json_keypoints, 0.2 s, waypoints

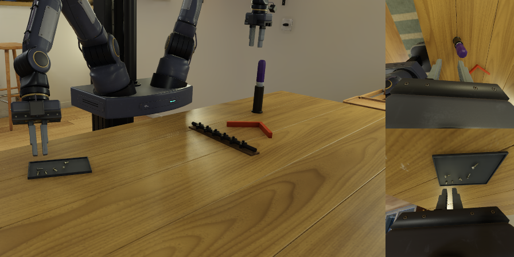R 423 -614 57, 46 -19 -87, 38 93 0, 11. L 372 337 283, -1 -1 -100, 98 -18 -1, 38. Base. Camera 1264 -976 397, -65 70 -30, 72 69 5
{"right": {"points": [368.2, -591.1, 161.5, 417.4, -628.4, 57.5, 429.2, -599.5, 57.3]}, "left": {"points": [373.0, 338.1, 403.0, 400.6, 331.9, 282.8, 343.1, 342.4, 283.3]}, "base": [0.0, 0.0, 0.000]}

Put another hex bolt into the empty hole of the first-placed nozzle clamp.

{"right": {"points": [366.4, -591.2, 165.4, 421.6, -619.3, 61.4, 428.2, -588.9, 61.4]}, "left": {"points": [372.6, 337.1, 403.1, 400.2, 331.5, 282.8, 342.9, 342.8, 283.4]}, "base": [-0.1, 0.7, 0.000]}
